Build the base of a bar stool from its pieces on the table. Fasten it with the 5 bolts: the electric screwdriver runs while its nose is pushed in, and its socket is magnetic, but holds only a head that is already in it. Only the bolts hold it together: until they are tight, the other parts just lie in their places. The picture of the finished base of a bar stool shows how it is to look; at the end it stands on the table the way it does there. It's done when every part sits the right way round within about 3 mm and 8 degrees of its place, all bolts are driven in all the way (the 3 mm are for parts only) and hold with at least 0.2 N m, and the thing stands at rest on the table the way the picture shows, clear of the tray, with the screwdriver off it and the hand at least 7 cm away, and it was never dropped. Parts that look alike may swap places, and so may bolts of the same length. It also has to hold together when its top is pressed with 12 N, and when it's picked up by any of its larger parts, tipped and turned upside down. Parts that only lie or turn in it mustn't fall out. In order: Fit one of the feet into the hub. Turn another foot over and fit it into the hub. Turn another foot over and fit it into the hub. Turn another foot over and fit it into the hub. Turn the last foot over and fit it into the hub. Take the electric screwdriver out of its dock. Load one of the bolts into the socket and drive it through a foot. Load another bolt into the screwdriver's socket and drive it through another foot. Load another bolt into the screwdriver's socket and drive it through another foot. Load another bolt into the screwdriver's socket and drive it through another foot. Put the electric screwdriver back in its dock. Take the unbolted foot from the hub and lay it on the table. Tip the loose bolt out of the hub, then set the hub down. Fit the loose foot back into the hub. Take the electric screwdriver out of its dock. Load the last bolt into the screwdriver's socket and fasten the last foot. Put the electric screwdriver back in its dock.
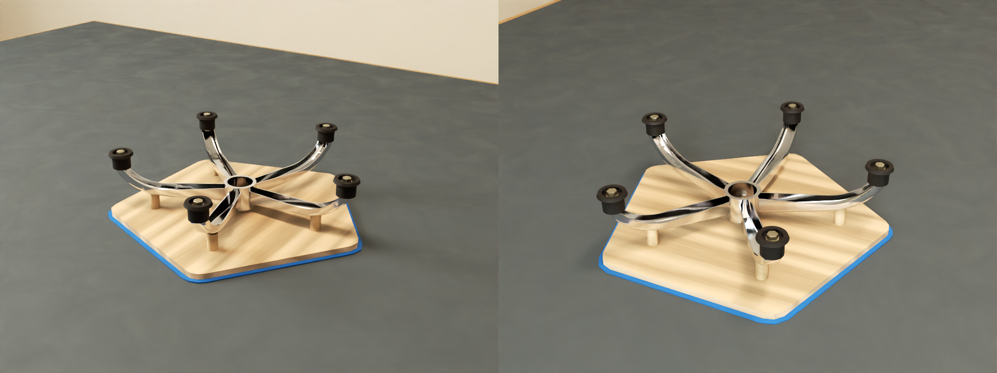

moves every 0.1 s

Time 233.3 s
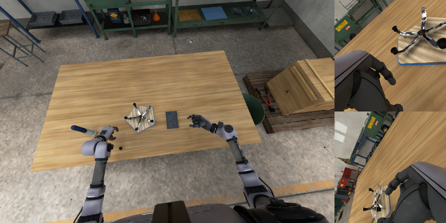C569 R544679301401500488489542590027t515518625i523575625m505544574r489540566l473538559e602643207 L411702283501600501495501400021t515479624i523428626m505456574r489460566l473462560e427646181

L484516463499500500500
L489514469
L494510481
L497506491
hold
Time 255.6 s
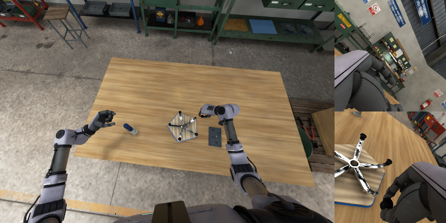C569 R559699320500600500410500543004t515533624i522560626m505544565r488542558l472539553e582648232 L421646295599490497498510401021t515479625i523429626m505456574r489460566l473462559e386632196

B505510506
hold
hold
hold
hold
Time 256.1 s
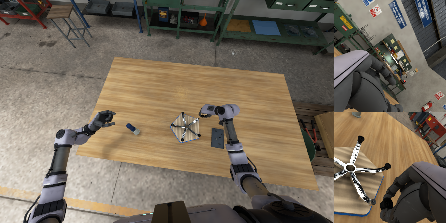C568 R565694321500600500410500544004t515533624i522560626m505544565r488542558l472539553e587644233 L426642298599490496497510401021t515479625i523429626m505456574r489460566l473462559e390628199

hold
hold
hold
hold
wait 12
R498504499501500501500
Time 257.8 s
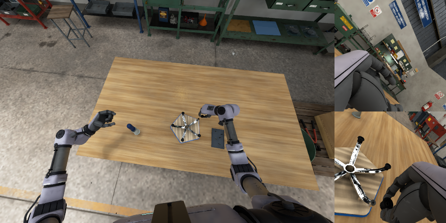C568 R565695321500600500410500544004t515533624i522560626m505544565r488542558l472539553e587644233 L426642298599490496497510401021t515479625i523429626m505456574r489460566l473462559e390628199

R496508498503500501500
R493511497504500501500
R492512497505500502500
R492513497505500502500
R495512497504500502500
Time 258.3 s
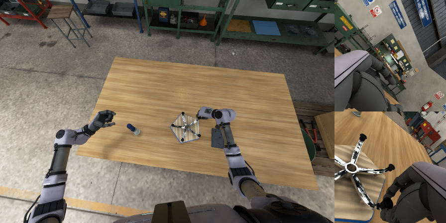C568 R561701320497600508410494544004t515533624i522560626m505544565r488542558l472539553e585646229 L426642298599490496497510401021t515479625i523429626m505456574r489460566l473462559e390628199

R497509499
R499506500
R499504500501500500500
hold
R501501499
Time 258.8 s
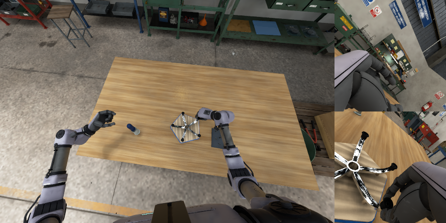C568 R560703320496599510411492544004t515533624i522559626m505544565r488542558l472539553e584646228 L426642298599490496497510401021t515479625i523429626m505456574r489460566l473462559e390628199

R501501499
R501502499
hold
R500501500
hold
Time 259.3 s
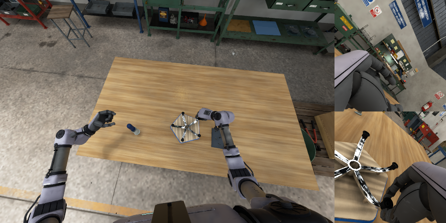C568 R561704320496599510411492544004t515533624i522559626m505544565r488542558l472539553e584646227 L426642298599490496497510401021t515479625i523429626m505456574r489460566l473462559e390628199

R499501501
hold
hold
hold
hold
Rt502507498
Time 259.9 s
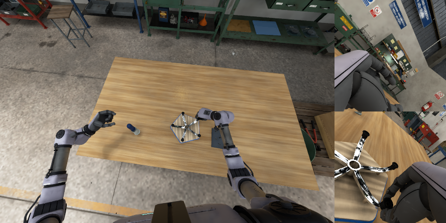C568 R560704320496599510411492544004t515533625i522559626m505544565r488542558l472539553e584646228 L426642298599490496497510401021t515479625i523429626m505456574r489460566l473462559e390628199

hold
hold
hold
hold
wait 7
R500502500
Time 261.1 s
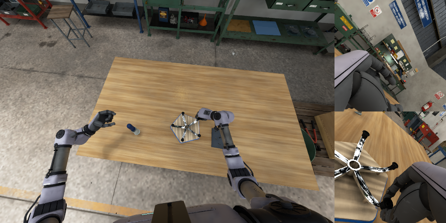C568 R560704320496599510411492544004t515533624i521559626m505544565r488542558l472539553e584646228 L426642298599490496497510401021t515479625i523429626m505456574r489460566l473462559e390628199

R500503500
R499504500
R499505499t501506499i499494498
R500503500t501502499i500498499
R501501500t500499500i500501500
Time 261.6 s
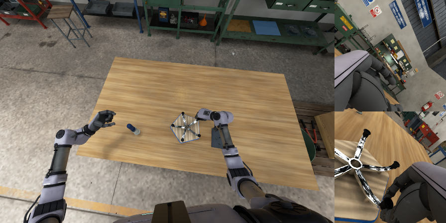C568 R560706320496599510411492544005t515532624i522559625m505544565r488542558l472539553e583646228 L426642298599490496497510401021t515479625i523429626m505456574r489460566l473462559e390628199

hold
Rt500499500i500501500
Rt500499500i500501500
Rt500497500i500503500
Rt500494500i501506500m500500502r500499502l500499502
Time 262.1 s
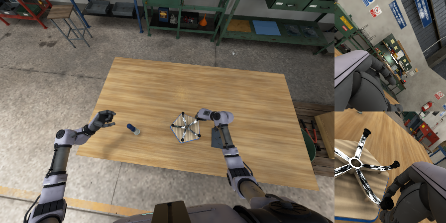C568 R561706320496599510411492544009t515529624i522563626m505544565r488542558l472539553e583646228 L426642298599490496497510401021t515479625i523429626m505456574r489460566l473462559e390628199

Rt500491500i501509500m500499505r500499505l500499504
Ri501508500m500500506r500499505l500499504
Rm500500506r500499505l500499504
hold
Rr500500502
Rm500500501l500500501
hold
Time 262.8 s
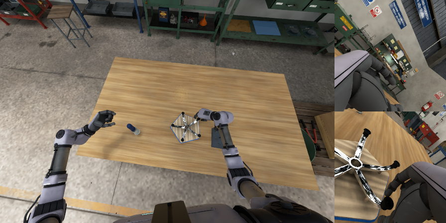C568 R561706320496599510411492544021t515521624i523572626m505543574r489540566l473538559e583646228 L426642298599490496497510401021t515479625i523429626m505456574r489460566l473462559e390628199

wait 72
R500499500 L500502500
R500497499 L500504500t500499500
R500492499 L500510500
R501486500500502500500 L500518500t501494499i500505499m500500499r500500499l500500499
R504482501499505500500 L499526500t501492499i500507499m500500497r500500497l500500497
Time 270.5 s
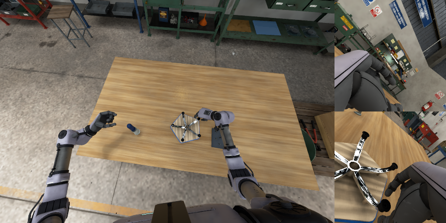C568 R561702320496599510411492545021t515521624i523572626m505543574r489540566l473538559e584646227 L426646298599490496497510401019t515477625i523430625m505456574r489460566l473462559e392630200

R507481502499509500500 L498531499t500493499
R509483503499513501500 L498533499t500495499i500504499m500500497r500500497l500500498
R511486504499516501500 L499532499t499504501i500497501m500500503r500500502l500500503
R513488505499517501500 L499533499r500500503
R513489505499518500500 L498534499
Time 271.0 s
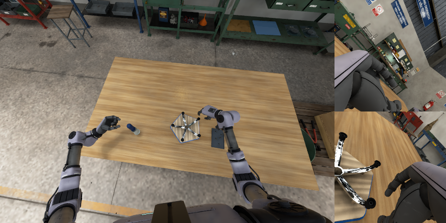C568 R566694322497600509425492565021t515521624i523572626m505543574r489540566l473538559e589645223 L425663298599490496497510401014t515474624i522433625m505457573r489460565l473463559e400636208

R512490504499519500500 L497532498t500502500
R511491505499519500500 L497527498
R511494504499518500500 L498518499
R512495504499519501500 L500511501500500500500
R512497504498519501500 L500505500
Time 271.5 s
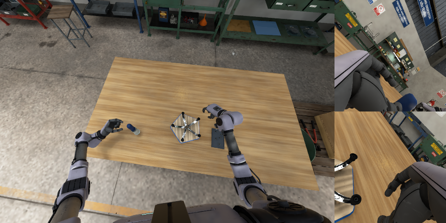C568 R572690324499600507452494587021t515521624i523572626m505543574r489540566l473538559e589645219 L424676297599489496497510401016t515476624i522432626m505456574r489460566l473462560e404637217

R512499505498518500500 L500502500
R512502506499518500500
R513505505499519500500
R514507504499519500500
R514508504499519499500
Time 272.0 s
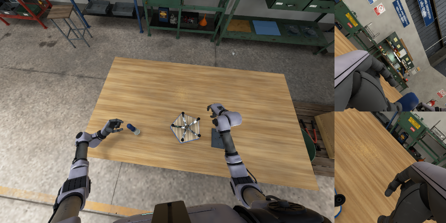C568 R579691326499600504484496599021t515521624i523572626m505543574r489540566l473538559e585646220 L424676297599490496497510401016t515476624i522432626m505456574r489460566l473462560e404637218

R513510504499519499500
R511511505499518500500
R512513505498518500500
R513514505498518500500
R512513504499518500500
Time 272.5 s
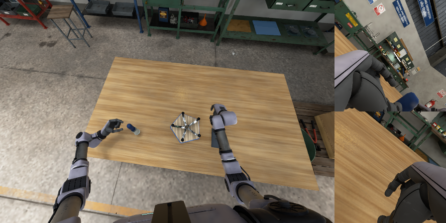C568 R585696328500600501514499599021t515521624i523572626m505543574r489540566l473538559e580648223 L424676297599490496497510401016t515476624i522432626m505456574r489460566l473462560e404637218

R510512503499515500500
R507509503499511500500
R505506502500507499500
hold
R501502499500501500500
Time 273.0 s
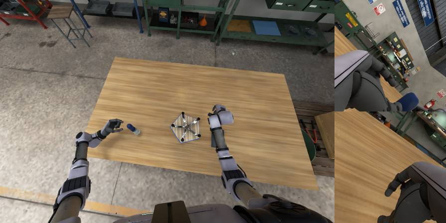C568 R589701330500600500535500594021t515521624i523572626m505543574r489540566l473538559e577648225 L424676297599490496497510401016t515476624i522432626m505456574r489460566l473462560e404637218

hold
hold
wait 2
Lt503499500i500499500
Lt523491499i500496498m500498506r500499503
Lt544470488i501493490m500492517r500496514l500499505
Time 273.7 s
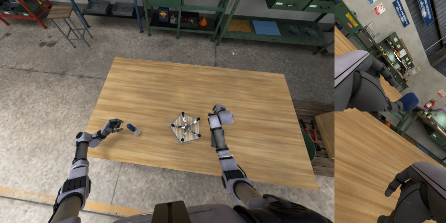C568 R590702330500600500535500594021t515521624i523572626m505543574r489540566l473538559e577648225 L424676297599490496497510401015t522474625i522431625m505456576r489460567l473462560e404637218

Lt548451472i501491483m500475530r499483529l499492518
Lt525440458i501492485m500465528r498469533l496481524
Lt506458468i501494492m500471517r498468524l495475523
Li500496497m500484506l496478514
Lt498495496i500498497m500493502r499490503
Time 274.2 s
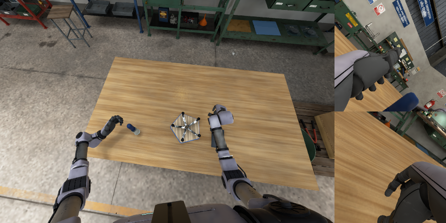C568 R589702330500600500535500594021t515521624i523572626m505543574r489540566l473538559e577648225 L424676297599490496497510401000t567409582i524421607m505420610r486426605l468438589e404637218

Lt497496497l499494502
Lr500498500
Rt500497501i500505501 Lm500499500
Rt500487502i502516502 Ll500499500
Rt500475501i502524501
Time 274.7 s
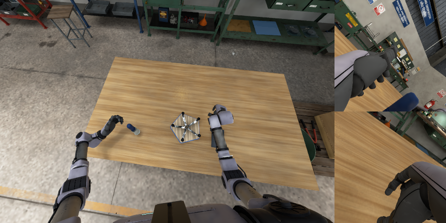C568 R590702330500600500535500594029t515517626i523578627m505543574r489540566l473538559e577648225 L424676297599490496497510401000t565405580i524420605m505416611r486422606l467432591e404637218

Rt500473498i502523499
Rt501480497i502517497
Rt500490497
hold
hold
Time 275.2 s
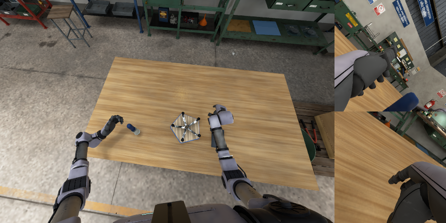C568 R589702330500600500535500594070t515489623i526604625m505543574r489540566l473538559e577648225 L424676297599490496497510401000t565405580i524420605m505416611r486422606l467432591e404637218

Rt500499500
hold
hold
hold
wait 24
L503500500
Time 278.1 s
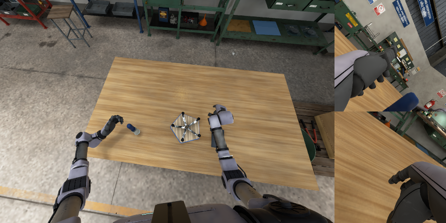C568 R589702330500600500535500594071t515488623i526604625m505543574r489540566l473538559e577648225 L424676297599490496497510401000t565405580i524420605m505416611r486422606l467432591e404637218

L508499501
L518498501
L530496502
L538495500
L539495499
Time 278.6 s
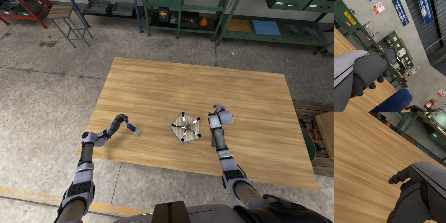C568 R590702330500600500535500594071t515488623i526604625m505543574r489540566l473538559e577648225 L436674298599490496497510401000t565405580i524420605m505416611r486422606l467432591e409641211

L534496496
L529496492
L522498488499500500500
L515499487
L509500489
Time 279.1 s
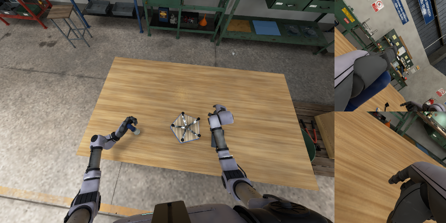C568 R590702330500600500535500594071t515488623i526604625m505543574r489540566l473538559e577648225 L450673293599489496497509400000t565405580i524420605m505416611r486422606l467432591e415644201

L504500493
L502500496
L500500498
hold
hold
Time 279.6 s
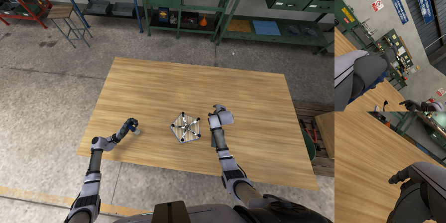C568 R589701330500600500535500594071t515488623i526604625m505543574r489540566l473538559e577648225 L451673291599490496497509400000t565405580i524420605m505416611r486422606l467431591e415644199

Li499509496m500510496r501509496
Li499513493m500514492r501513492
L501500501i499512492m500514492r501513492
L502500502i499511491m500512491r501511491
L503500503i499509491m500511490r501510490
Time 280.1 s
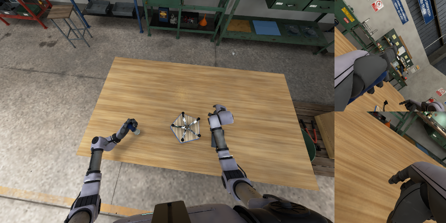C568 R589702330500600500535500594071t515488623i526604625m505543574r489540566l473538559e577648225 L451673292599490496497509400000t565405580i523435595m505433601r487437596l467431591e416644199

L504499503i500508490m500509489r501508489
L503499503i500506490m500507489r500507489
Li500506490m500506489r500506489
Li500499502m500507488r500506489
Lm500507488r500503496
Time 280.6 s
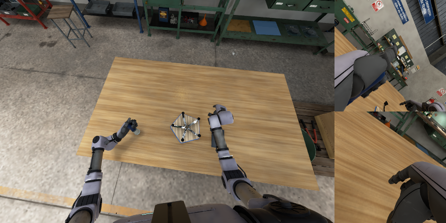C568 R589702330500600500535500594071t515488623i526604625m505543574r489540566l473538559e577648225 L452673293599490496497509400000t565405579i522445584m505446583r488449580l467431591e416644200

Li500500499r500500499l501504496
Li500501499m500500499r500500499l501505496
Li500501498m500500499
Li500501498l501504498
Li500502497r500501498l501504498
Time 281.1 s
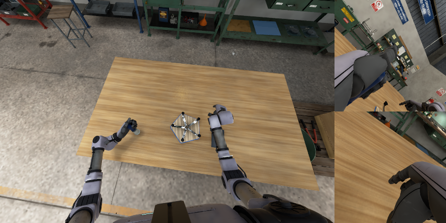C568 R589702330500600500535500594071t515488623i526604625m505543574r489540566l473538559e577648225 L452673293599490496497510401000t565405579i522444584m505448581r488450580l468437587e416645200

Li500502497m500501497r500501497l501504498
Li500502497l501503498
Lm500501497r500501497
hold
Li500502497m500501497l500501499
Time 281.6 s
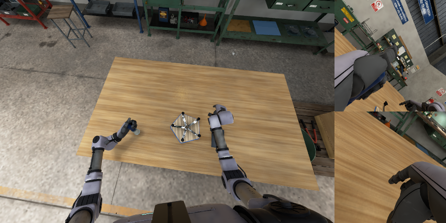C568 R589702330500600500535500594071t515488623i526604625m505543574r489540566l473538559e577648225 L452673293599490496497510401000t565405579i522446582m505449581r488451579l469442584e416645200

Lr500501497l500501499
Ll500501499
Lm500501497l500501499
R500502500 L501499499r500501497l500501499
R500507500 L501498499l500501499
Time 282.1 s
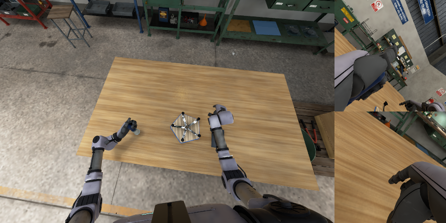C568 R589702330500600500535500594071t515488623i526604625m505543574r489540566l473538559e577648225 L452673293599490496497510401000t565405579i522447582m505450580r488452578l469443583e416645200

R500514500t500503501i500497501 L501493499i500501497m500501497l500501499
R500521500t500506501i499493501 L501487500r500501497l500501499
R500521500t500509501i499490501 L500481500i500501497l500501499
R499516500t500511501i499490500 L499476500i500501497m500501497l500501499
R499509500t500510499i499491497 L500474500r500501497l500501499
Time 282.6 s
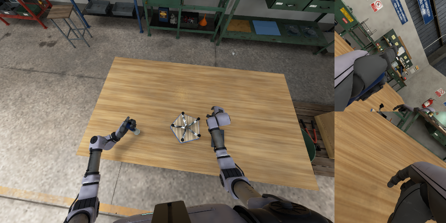C568 R589710330500600500535500594056t515498625i525593626m505543574r489540566l473538559e575648227 L452665293599489496497509400000t565405579i522448581m505451580r488454578l470444581e414643196

R500504500t500511493i499490492 L501474500i500501497m500501496l500501499
Rt500511488i499490488 L501475500l500501499
Rt500510485i499491487 L500474501i500501497r500501497l500501499
Rt500509490i499491491 L501474501501500500500i500501497m500501496l500501499
Rt500510495i499491496 L503476501502501499500l500501499
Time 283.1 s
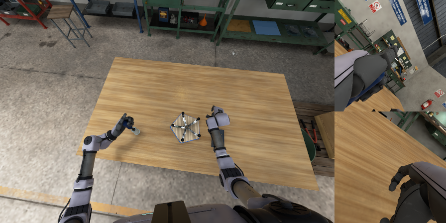C568 R589711330500600500535500594029t515515610i524576610m505543574r489540566l473538559e575648227 L453652293599489496497510401000t565405579i522449581m505452579r488455577l470446580e409640192

R500500500t500511499i499490499 L510476502503503497500i500501497r500500496l500501499
Rt500511500i499490500 L519476503506505495500i500501497l500501499
Rt500510500i499489500 L529477502509506493500r500500496l500501499
Ri499495500 L537479500510508492500i500501497l500501499
Ri499495500 L541482500511509491500l500501499
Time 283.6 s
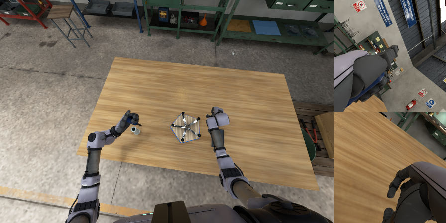C568 R589712330500600500535500594006t515531609i522561610m505543574r489540566l473538559e575648227 L464640293597480485489522403000t566405579i522450580m505453578r489456576l470447578e417645196

Rt500504500 L541485502512509491500r500500496l500501499
Rt500495499i500496499m500500499l500500499 L540487502512509490500i500501497l500501499
Rt500498499i499496498m500500497r500500497l500500497 L540490501512510490500l500501499
Rt501499498 L539493501512510491500r500500496l500501499
Rt500502499i500498499m500500497r500500497l500500498 L540496501512509491500m500500496l500501499
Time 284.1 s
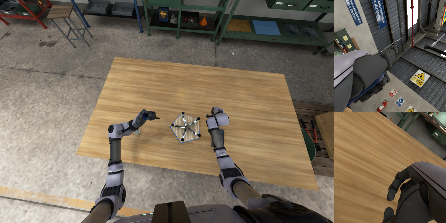C568 R589711330500600500535500594004t516530608i522556608m505544571r489540564l473538557e575648227 L485633293588469463480545413000t566405579i522450580m505453578r489456576l470449577e441650210

Rt500502500m500500497r500500497l500500498 L538498501511509492500
Rm500500497r500500497l500500498 L533501501510508493500i500501497r500500496l500501499
Rt500503502i500503502m500500505r500500504l500500503 L524502501508506495500m500500496
Rt500502501l500500504 L515502501505503497500l500501499
L507501500503502499500r500500496
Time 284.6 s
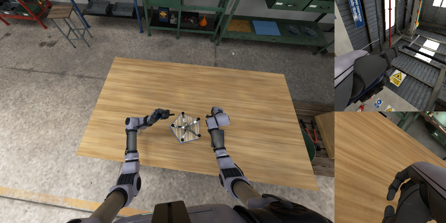C568 R589711330500600500535500594001t516534609i522557609m505543573r489540565l473538558e575648227 L500633292578465448477560423000t566405579i522451580m505454578r489457576l471450576e456648221

Ri500501500m500500501 L502500500i500501496m500500496l500501499
hold
Lr500500496
Lm500500496l500501499
hold
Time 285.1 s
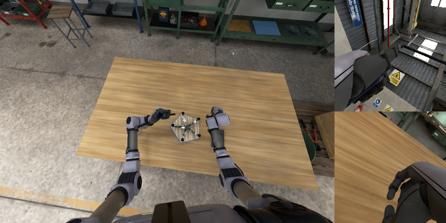C568 R589712330500600500535500594002t516534608i522558609m505543574r489540566l473538559e575648227 L501633292578465447476561424000t566405579i522451579m505454577r489457575l471451576e457648222

Lr500500496 B493498500
Lm500500496l500501499 B481494501
Li500501496 B467489501
Lm500500496r500500496 B454485502
Ll500501499 B447482502
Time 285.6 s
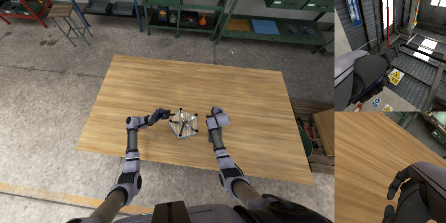C569 R592713323500600500536500593002t516534608i522558609m505543574r489540566l473538559e577650220 L503635286577465447475561425000t566406579i522452579m505455577r489458575l471451575e459649216

Lm500500496 B443481502
Lr500500496 B445482502
B450484502
Li500501496m500500495l500501499 B459486501
B473490501
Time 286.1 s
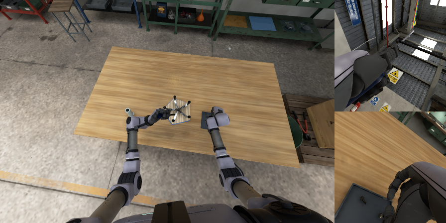C569 R591715322500600500536500593002t516534608i522558609m505543574r489540566l473538559e575652220 L502637286577465446475561425000t566406579i522453578m505456576r489459574l471452575e456651217

Lr500500496 B487495500
L499498504l500501498
hold
Li500501496r500500496
hold
